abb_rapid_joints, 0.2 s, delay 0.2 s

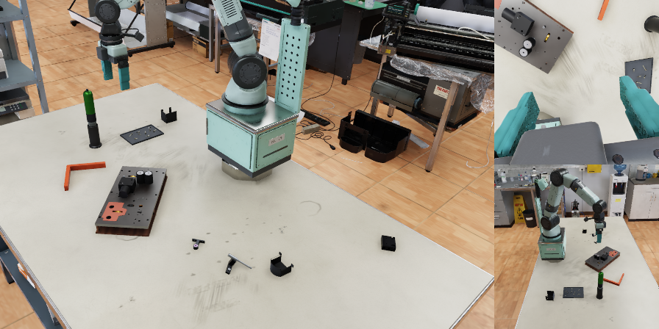R joints 31 15 1 109 1 56 -31, 365 -242 349, 0 1 -100, 0 -100 -1, 94. Camera 1001 1020 933, -59 -60 -54, -74 68 5
MoveAbsJ [31.4,15.4,0.9,108.6,0.7,56.3,-30.9], vmax, fine, tool0;
g_MoveTo 94.0;

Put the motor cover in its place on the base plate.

MoveAbsJ [25.7,21.2,3.9,104.1,4.0,58.0,-23.3], vmax, fine, tool0;
